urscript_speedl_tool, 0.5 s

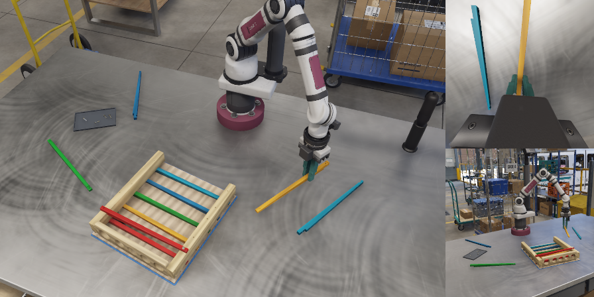R 232 921 752, 0 100 0, -59 0 80, 10. Camera 1741, -2 73 68, 100 2 0

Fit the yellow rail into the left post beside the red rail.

speedl(in_tool([0.209, -0.032, -0.067, 0.00, 0.00, 0.65]), a=5)
rq_move(255)
